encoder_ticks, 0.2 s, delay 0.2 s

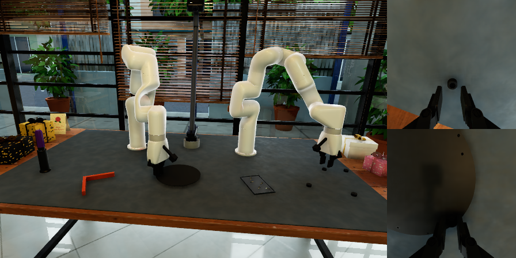R joints 57 13 -25 138 11 30 -37, 423 -111 39, 0 0 -100, 87 -50 0, 20. L joints -31 11 -32 139 11 32 -131, 246 706 51, 0 0 -100, -87 -50 0, 33. Camera 1378 136 528, -95 -9 -29, -10 100 2
2699,2196,1761,3624,2174,2389,1627,20,1695,2169,1687,3633,2170,2411,552,33

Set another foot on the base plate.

2699,2194,1760,3626,2171,2388,1629,0,1691,2181,1694,3640,2185,2395,542,33
